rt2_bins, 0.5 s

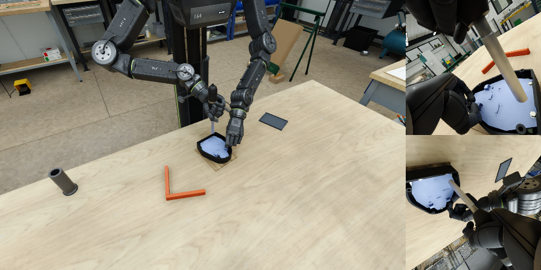R 500 -194 170, 93 -28 -22, 15 87 -47, 0, tips 32 54 86, 16 30 59, 5 29 59, -7 25 56, -19 29 52. L 530 -166 44, 16 -33 -93, -74 59 -33, 0, tips 15 -32 90, 15 -48 92, 6 -37 62, -8 -34 55, -18 -33 50. Base. Camera 947 -495 617, -63 34 -70, 49 87 -1

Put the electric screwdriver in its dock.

0 129 128 143 128 128 128 255 128 128 128 129 128 127 128 128 128 128 128 128 128 128 128 128 130 138 128 128 128 248 128 129 128 128 128 128 128 128 128 128 128 128 128 128 128 128 128 128
